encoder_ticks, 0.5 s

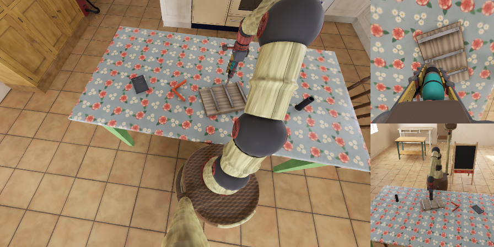R joints 30 18 25 83 1 55 81, 557 -299 939, -1 1 -100, -94 35 2, 34. Torso joints 155. Base. Camera 34 169 1623, 38 -13 -92, -31 -95 0
2386,2252,2336,2996,2054,2671,2965,34,155,0,0,2048

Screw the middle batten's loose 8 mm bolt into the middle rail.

2385,2255,2339,2996,2054,2665,2966,0,155,0,0,2048
